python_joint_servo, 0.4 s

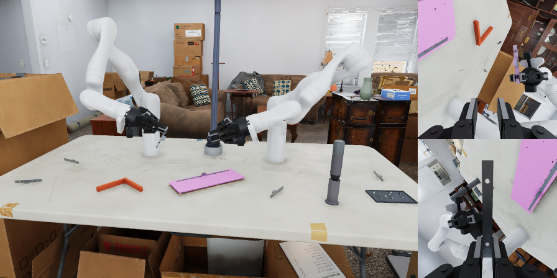R joints -28 36 -12 119 -61 73 27, 418 -163 240, -1 93 -36, -57 -30 -77, 10. L joints -43 58 -60 124 -55 29 27, 406 58 213, -1 -94 -33, 41 -31 86, 24. Camera 1583 190 542, -95 -13 -28, -13 99 0
right.servo_j([-0.481, 0.624, -0.211, 2.070, -1.063, 1.282, 0.471])
right.gripper.move(0.010)
left.servo_j([-0.742, 1.010, -1.055, 2.167, -0.956, 0.501, 0.464])
left.gripper.move(0.024)

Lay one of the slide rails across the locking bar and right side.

right.servo_j([-0.390, 0.751, -0.347, 2.197, -1.358, 1.281, 0.566])
right.gripper.move(0.000)
left.servo_j([-0.786, 1.199, -1.037, 2.131, -1.036, 0.652, 0.386])
